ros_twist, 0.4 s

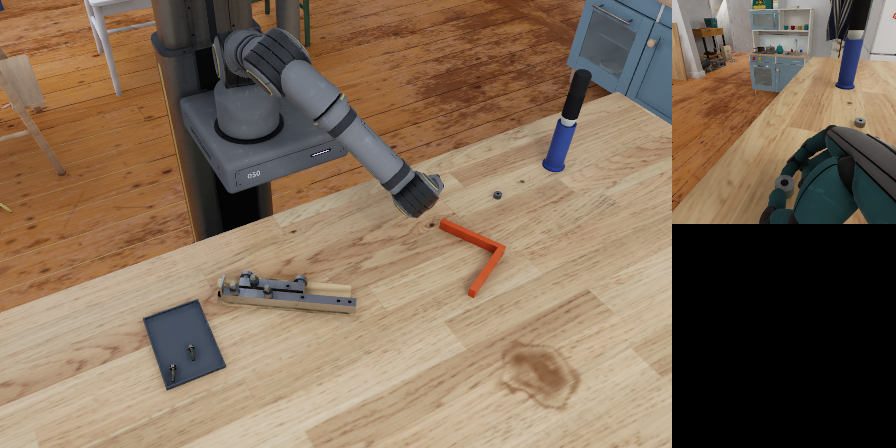R 367 220 21, -69 -4 -73, 3 100 -7, 6, tips 14 27 89, 15 52 91, 5 38 54. Base. Camera 1116 -384 846, -62 36 -70, 49 87 1

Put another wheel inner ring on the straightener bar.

twist: {linear: {x: 0.149, y: -0.081, z: 0.039}, angular: {x: -0.79, y: -0.43, z: -0.44}}
gripper: {position: 0.003}
thumb: {thumb_x: 0.000, thumb_y: 0.000, thumb_z: 0.000}
index: {index_x: 0.000, index_y: 0.000, index_z: 0.000}
middle: {middle_x: 0.000, middle_y: 0.000, middle_z: 0.000}
cmd_vel: {linear: {x: 0.000, y: 0.000}, angular: {z: 0.000}}
